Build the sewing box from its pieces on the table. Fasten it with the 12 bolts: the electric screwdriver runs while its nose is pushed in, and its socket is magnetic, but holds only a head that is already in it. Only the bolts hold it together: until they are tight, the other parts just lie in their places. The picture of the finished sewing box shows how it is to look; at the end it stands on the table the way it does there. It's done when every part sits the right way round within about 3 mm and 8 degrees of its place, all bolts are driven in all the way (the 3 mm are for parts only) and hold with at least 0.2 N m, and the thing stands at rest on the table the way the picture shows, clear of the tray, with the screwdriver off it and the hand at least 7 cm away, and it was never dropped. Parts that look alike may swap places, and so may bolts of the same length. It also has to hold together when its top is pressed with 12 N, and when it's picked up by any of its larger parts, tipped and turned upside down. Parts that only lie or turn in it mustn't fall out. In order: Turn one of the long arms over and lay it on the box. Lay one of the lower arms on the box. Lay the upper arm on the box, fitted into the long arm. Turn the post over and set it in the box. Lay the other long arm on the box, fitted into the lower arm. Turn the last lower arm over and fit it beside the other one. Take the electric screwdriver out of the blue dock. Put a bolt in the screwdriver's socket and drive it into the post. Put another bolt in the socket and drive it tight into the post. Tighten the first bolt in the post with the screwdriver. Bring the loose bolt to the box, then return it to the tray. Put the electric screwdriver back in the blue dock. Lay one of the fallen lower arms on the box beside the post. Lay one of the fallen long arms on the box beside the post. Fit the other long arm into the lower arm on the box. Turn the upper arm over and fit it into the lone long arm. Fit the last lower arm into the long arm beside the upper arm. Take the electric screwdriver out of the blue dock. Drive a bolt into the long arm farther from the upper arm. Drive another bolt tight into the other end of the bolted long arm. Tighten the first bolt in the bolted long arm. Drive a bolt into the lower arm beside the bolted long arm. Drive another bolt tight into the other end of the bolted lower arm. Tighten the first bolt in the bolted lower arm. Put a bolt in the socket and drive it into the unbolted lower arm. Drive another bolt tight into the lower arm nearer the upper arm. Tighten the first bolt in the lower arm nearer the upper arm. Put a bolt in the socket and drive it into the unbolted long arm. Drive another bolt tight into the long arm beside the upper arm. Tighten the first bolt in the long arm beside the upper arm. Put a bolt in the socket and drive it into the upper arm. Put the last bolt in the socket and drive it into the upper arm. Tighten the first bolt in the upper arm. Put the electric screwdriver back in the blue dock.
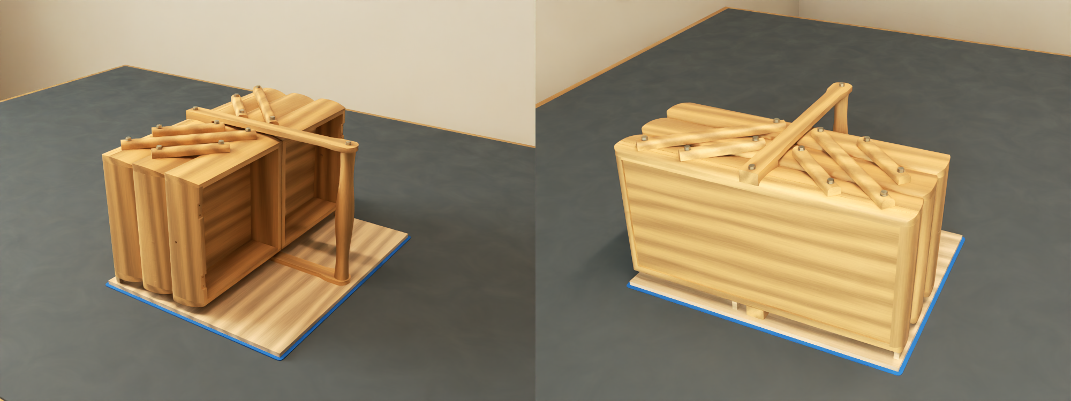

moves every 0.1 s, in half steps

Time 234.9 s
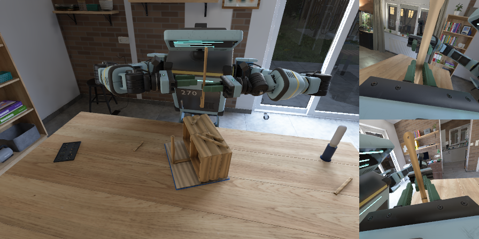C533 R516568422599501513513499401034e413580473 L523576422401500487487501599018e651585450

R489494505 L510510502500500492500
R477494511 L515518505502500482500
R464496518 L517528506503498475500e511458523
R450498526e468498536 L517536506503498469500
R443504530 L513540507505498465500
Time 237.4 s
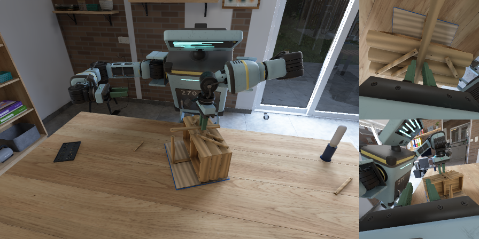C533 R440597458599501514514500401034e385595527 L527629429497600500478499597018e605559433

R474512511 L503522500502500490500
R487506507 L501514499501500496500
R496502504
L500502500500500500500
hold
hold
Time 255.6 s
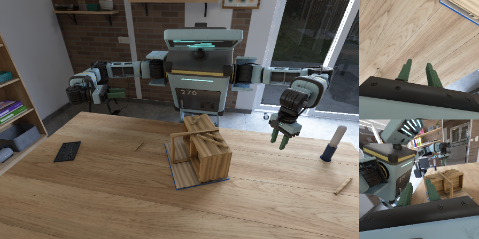C533 R437598460599501514514500401034e385595529 L608638408499600501461499592037e662583463

L600526471499492499503
L595524472499494499500
L594526471500494497500
L593528469499494499500
L591528471500494500500
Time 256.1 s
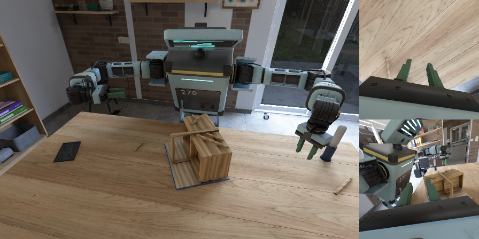C533 R437598460599501514514500401034e385595529 L634645401500600500455500589040e666589471

L594530471500494500500
L593532469499494499500
L591534471499494499500
L590536472499494499500
L590538472499494499500
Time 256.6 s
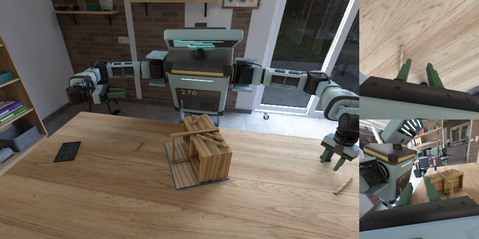C533 R437598460599501514514500401034e385595529 L660654394500600501450499587040e666592470

L587540472499494499500
L575540475499494499500e479500464
Re500504500 L560538481
L538530488499496499500e484506474
Re500508500 L520522495
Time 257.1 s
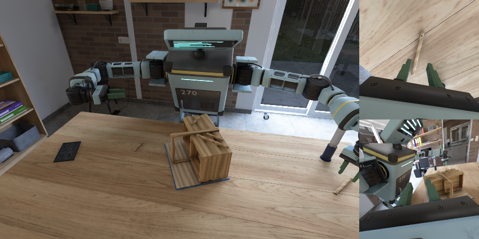C533 R437598460599501514514500401034e385595529 L679665389500600501446499584040e662594462

L507506493e495496491
Re500510500
hold
hold
hold
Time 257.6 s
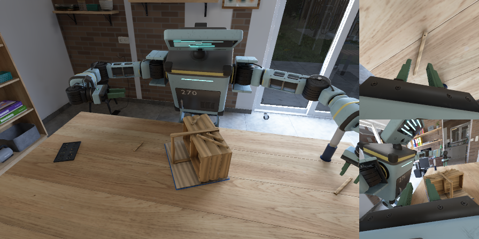C533 R437598460599501514514500401034e385596529 L680665388500600500446500584040e661594461

hold
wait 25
L500500500500500500497
L500506500500500500507
L499516499500500500505
L499528499500500500505
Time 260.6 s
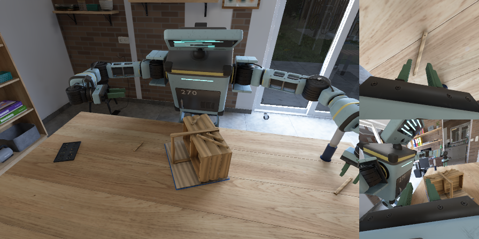C533 R437598460599501514514500401034e385596529 L679667388500600500446500584033e661595461

L499538499500500500505
L499538499500500500505
L499532499500500500505e492504489
L500524500
L500516500
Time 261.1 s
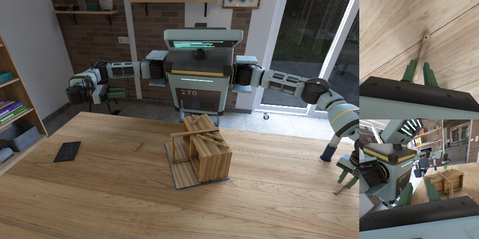C533 R437598460599501514514500401034e385596529 L679676388500600501446500584023e659597458

L500512500
L500508500
hold
hold
L499500499500500500495
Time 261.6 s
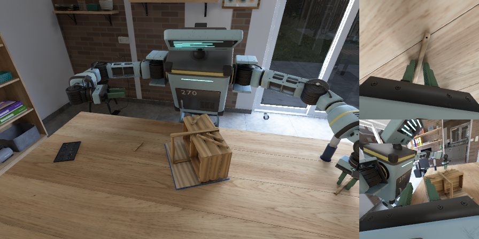C533 R437598460599501514514500401034e385596529 L679678388500600500446500584023e659598458

hold
L500500500500500500495
hold
L500500500500500500496
L500500500
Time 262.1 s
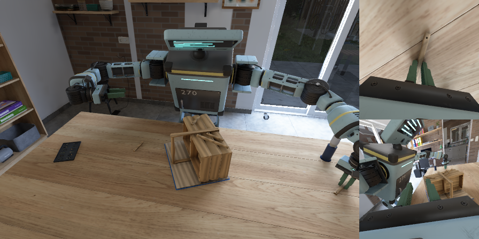C533 R437598460599501514514500401034e385596529 L679678388500600500446500584012e659598458

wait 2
L500500500500500500497
L500500500500500500497
L500500500500500500497
L500500500500500500497
L500500500500500500497
L500500500500500500497
L500500500500500500497
L500500500500500500497
L500500500500500500497
L500500500500500500497
L500500500500500500497
L500500500500500500497
L500500500500500500497
L500500500500500500497
L500500500500500500497
L500500500500500500497
L500500500500500500497
L500500500500500500497
L500500500500500500497
L500500500500500500497
L500500500500500500497
L500500500500500500497
L500500500500500500497
L500500500500500500497
L500496500500500500497
L500490500500500500497
L499480501500500500497
L493466504500500500505
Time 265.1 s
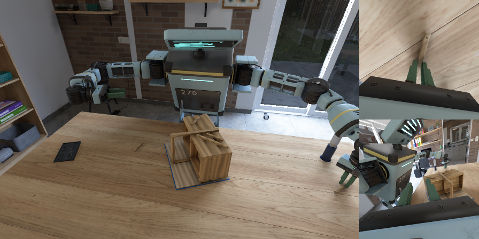C533 R437598460599501514514500401034e385596529 L679675388500600500446500584012e659597459

L483450508500498500500
L469440514500496500500
L453434520501494501500
L440432527501492501500
L432434530501492501500
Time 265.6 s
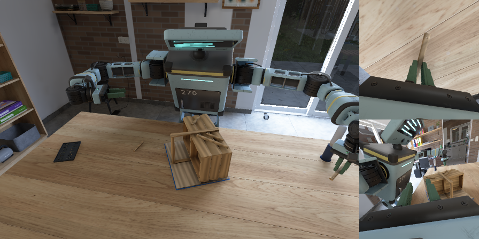C533 R437598460599501514514500401034e385596529 L667658393500600500441500581012e665592468

L426436532501492501500
L422442534501492501500
L419448534501492501500
L417454535503492500500
L416456537501492501500
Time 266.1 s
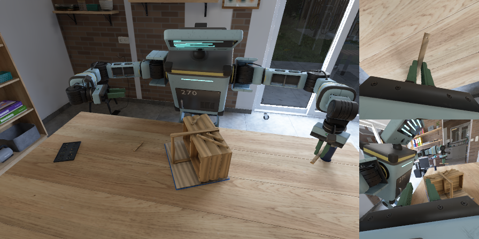C533 R437598460599501514514500401034e385596529 L645643402501600500435500576012e668592475

L413460536501492501500
L412466538501492501500
L410470539501492501500e495484489
L409470541501492501500
L407474542501492501500
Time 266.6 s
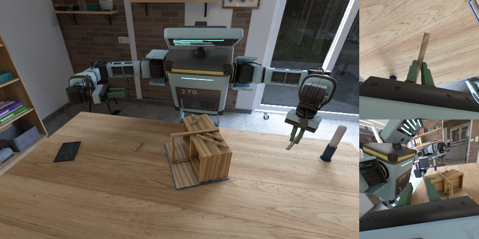C533 R437598460599501514514500401034e385595529 L620633412501600499429501571012e667589473

L409480541501492501500e482478473
Re500506500 L407480539501492501500
L406480541501492501500e472468463
L407484542501492501500
L406484541501492501500
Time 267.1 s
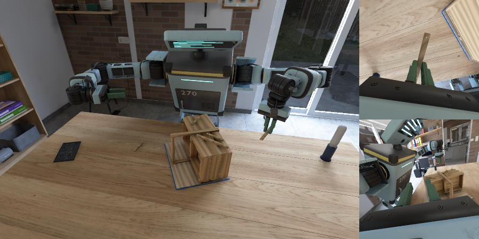C533 R437598460599501514514500401034e385597529 L595628423500600499424501565012e662581464

L406490541501492501500
L404492539501492501500e449458449
L404494539501492501500
L403496541501492501500
L403500541501492501500e425460450
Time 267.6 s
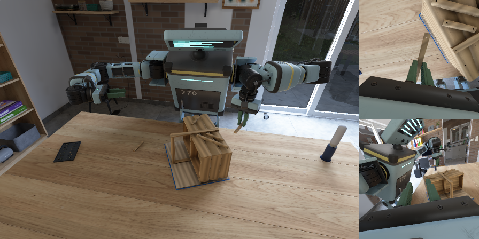C533 R437598460599501514514500401034e385596529 L569626433500600500419500559012e646571449

Re500494500 L406500541501492501500
L406502541501492501500
L406504541500492503500
L407510539500492503500
L407510539499492501500
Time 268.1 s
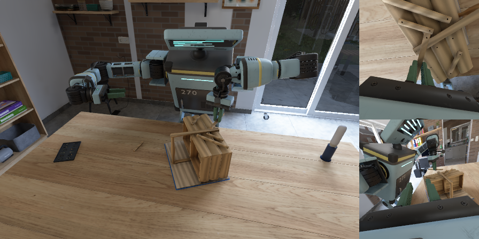C533 R437598460599501514514500401034e385596529 L543628443500600500415500552012e622561437

L414514535500494500500e404482481
Re500500500 L433516528501496501500
L454516519501496501500
L476512509
L491512503
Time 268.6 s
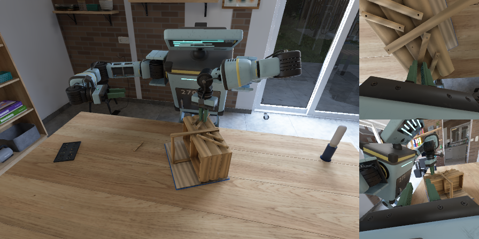C533 R437598460599501514514500401034e385596529 L529632449500600500413500549012e603558433

hold
hold
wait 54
L497502503
L496506504
L496508504
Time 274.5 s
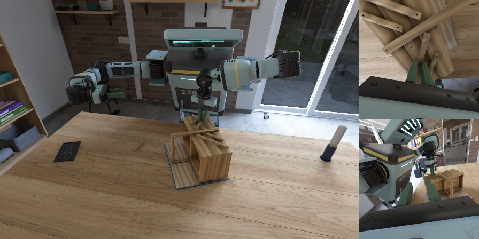C533 R437598460599501514514500401034e385596529 L529632449500600500413500550012e602559433

L496508504
L496508504
L497508506
L499508504
L500508500
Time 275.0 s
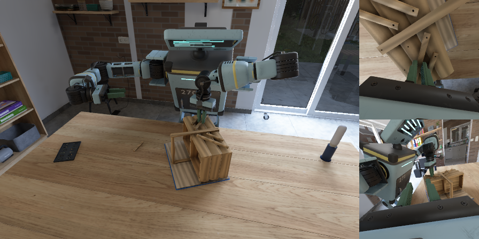C533 R437598460599501514514500401034e385596529 L528635450500600500413500550012e600559432

L500508500
L500506500
hold
L500504500
L499506499
L500500500
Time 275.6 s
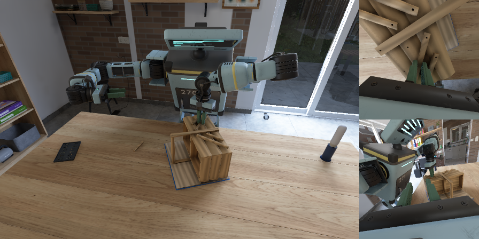C533 R437598460599501514514500401034e385596529 L528636450500600500413500550012e600560432

hold
hold
hold
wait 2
L500500500500500500514
L499500499499498501509
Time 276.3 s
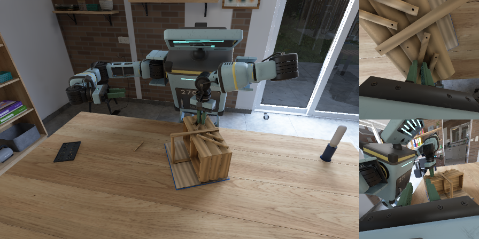C533 R437598460599501514514500401034e385596529 L528636450500600500413500549018e600560432

hold
L500500500500500500500
hold
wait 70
R500496500 L500498500
R501494499500498503500 L500494500
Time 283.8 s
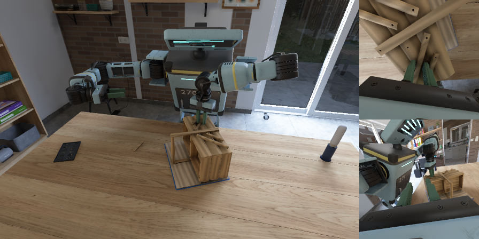C533 R437598460599501514514500401034e385596529 L528636450499600500413499549020e600560432

R506500497498494510500 L500488500
R509510497498490516500 L501486499
R511526497497486523500 L506482497
R513540496495484527500 L510476496
R513546496492482530500 L516474493
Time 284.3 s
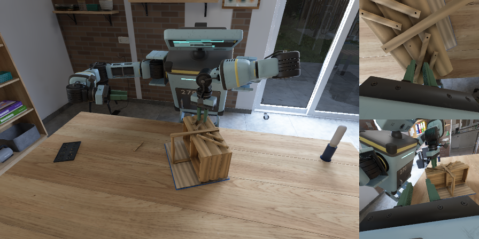C533 R440603459596518524524500403034e385595523 L529631450499600500413499549020e603558433

R509550497492480530504 L523476489
R506552497492480530500 L533480485
R506552497490480529500 L541484482
R506550497487480529500 L550488480e558502514
R506550497487482529500 L554492476
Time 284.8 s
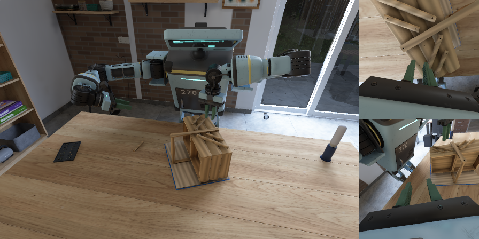C533 R441617458581545537542500409038e387595514 L539626446499600500413499549020e615558436

R506550497487482529500 L556498474
R503550494485480528500 L557502476
R501550496484480527500e506492477 L558504474
R501550496484482527500 L558506474
R501550496483482525500 L556508477
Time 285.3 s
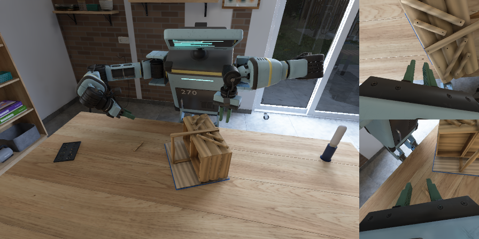C533 R442630457559569541558500418038e389594508 L554626439499600500413499549020e632563441

R501552496483480525504 L556510477e552518525
R501550496480480525500 L554510476
R503548494480480525500 L554512476
R500548494478482524497 L557514476
R499548493478482521500 L557514476
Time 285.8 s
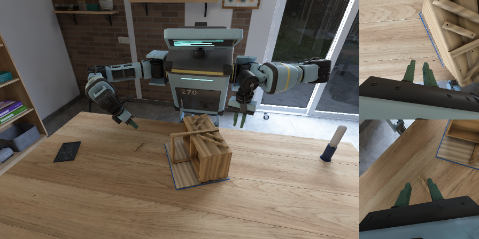C533 R442644456534588535572500430041e390594505 L570629433499600500413499549020e646570449

R500548492478482521500 L554514476499500499500
R500548492477480522500 L553514477
R500548492476480521500 L554514476
R502546493476482518500 L556512477
R500544492474482516500 L551512478
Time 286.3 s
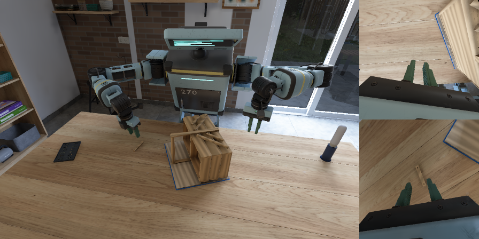C533 R443658453511598518583501445039e390597504 L585633427500600500413500549020e656578457

R500544492474482516500 L544510480
R500540492477484514500e499504501 L537508484
R502534493483488508500 L529506486e512504516
R501524496489492505500e500508503 L520504489
R500516497494496503500 L513502493
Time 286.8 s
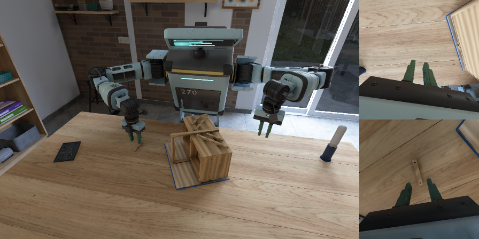C533 R443667451500600500590500456039e390598505 L595635423499600499413500549020e661581463

L507504499
hold
R500500500
hold
hold
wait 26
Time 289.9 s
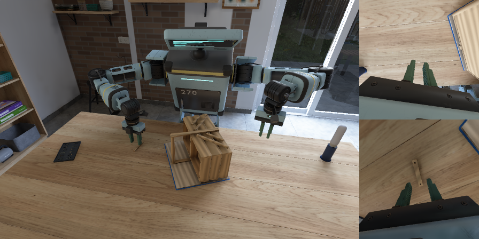C533 R443668451499600499590500456039e390599505 L596635423500600500413500549020e661582463

R500502500500500500496
R500510500
R501518501500500500495
R501528501
R500534500500500500495
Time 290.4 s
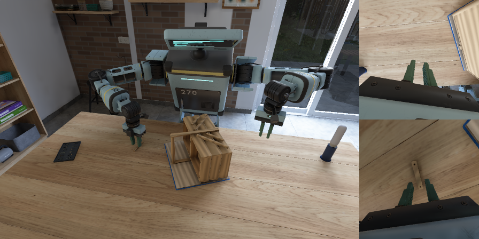C533 R443673451500600500590500456025e390601505 L596635423500600500413500549020e661582463

R499530501
R499522501500500500497
R501514501
R500508500
R500504500
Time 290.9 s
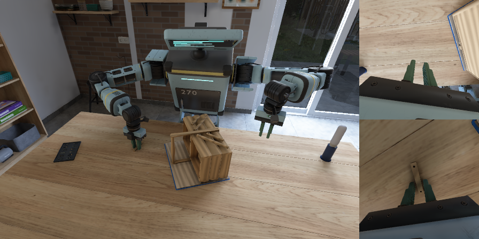C533 R443678451499600500590500456022e391603504 L596635423500600500413500549020e661582463

hold
hold
R500500500500500500495
hold
R500500500500500500495
R500500500500500500495
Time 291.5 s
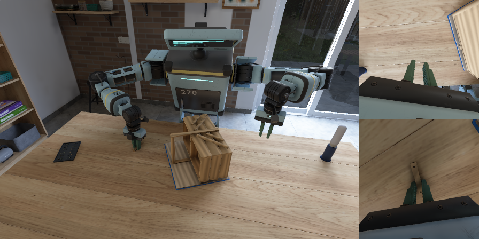C533 R443678451499600500590500456015e391603504 L596635423500600500413500549020e661582463

R500500500500500500495
R500500500500500500496
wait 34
R500498500
R500494500 L497496500499502501500
R500486500 L493488498496504501500
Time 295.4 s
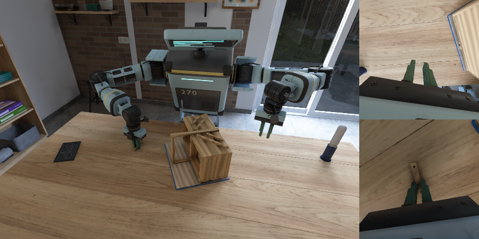C533 R443677451499600500590500456011e390603504 L595635423500600499413500550020e661582463

R501474499501502499500 L487478496491508505500
R506462497506506497500 L480470494487512510500
R513452496511510495500 L473464492484516512500
R519446493516514490500e506476477 L468460489480520514504
R524444491519520488500 L462458489478522518500
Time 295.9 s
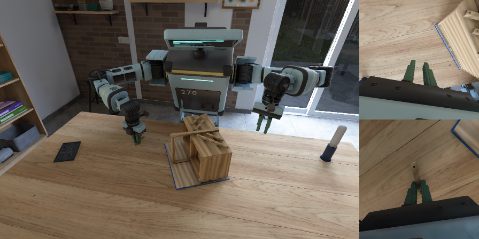C533 R445667451504600507587500450011e391599502 L589627421490599487420500560025e662581465

R529442489522524485500 L461458491478522518500
R531442486523524483500 L461460488480522519500
R531442484523522481500 L458462488481522521500
R533442482522524479500 L456462489481522521500
R533442485520524481500 L455462491484522521505
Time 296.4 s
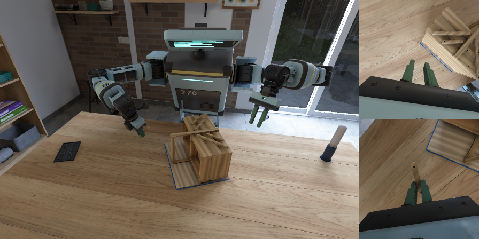C533 R454651447523594524573500432011e394596495 L578616417469591473435500576024e663581466

R536442482519524479500 L453462492485522522500
R536442479517524478500 L455464491485522522504
R537442481517524478500 L452464491484522524500
R537444481516524476500e509490486 L452464493485522525500
R537444478515522475500 L452464493488522525500
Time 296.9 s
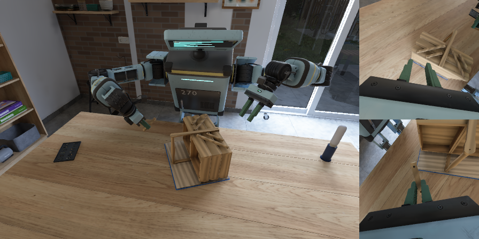C533 R464635442548582532556500417011e397593490 L565606415444577469452500588033e663581465

R539442477515524475500 L452466493488522525505
R540444475515524475500 L452468493490522527500
R542444474510524473500 L451464495491522525500
R542446474510524473500 L452466496492522527500
R540444472509524472500 L451468498492522527500
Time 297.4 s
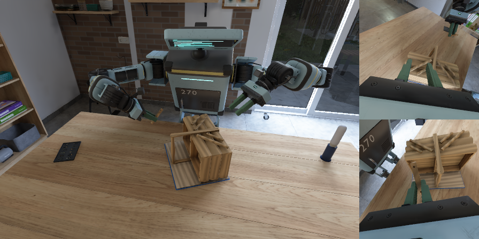C533 R475619436572564528536500407011e399593487 L552596413422559477472500596038e660582462

R540444472508524473500 L451468498494522528500e483502477
R540444472506524472500 L449468499495522527505
R543446473505524470500 L449470499497522528500
R543450473505524470500 L450470500498522527500
R542448471503524472500 L450466500499522528497
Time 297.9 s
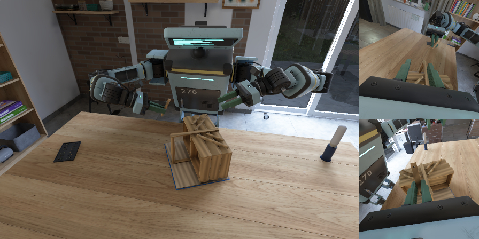C533 R487604428591540513514500401011e399595487 L538588412407536493493500600043e655585453

R542448471501524472500 L452468502499522528500
R544448471499524470500 L452472502499522528500
R544450471499524470500 L452472505501522527500
R544452471498524472500 L452474505504520527500e451552458
R544456471498524474500e506512489 L453476506504518524500e448558461
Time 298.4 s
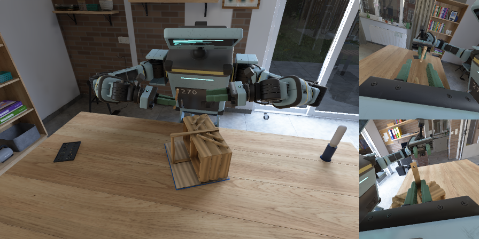C533 R499590421599515492492499400011e400599486 L525580413401511513513500599040e643595442

R542464474498520477500 L457482508504514518500
R537468481496516482500 L466484508503510514500e455538476
R527484488497510489500 L474494505501506507500
R517492492 L483498502e480520491
R509498497499502499500
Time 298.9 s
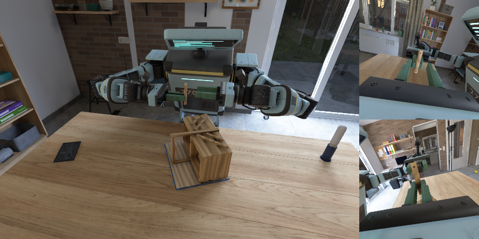C533 R508583416598501479479500402011e403600482 L516576414402501522522500598040e633604436

hold
L500500500
hold
hold
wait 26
L499500501501500501495
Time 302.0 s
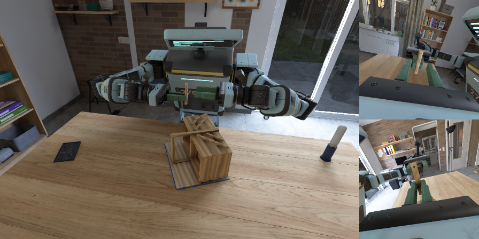C533 R508583416598500479479499402011e403600482 L516576414402501522522500598040e633605436

L490500504
L480500505500500500495
L472500508e475512488
L467500509499500501495
L472502508
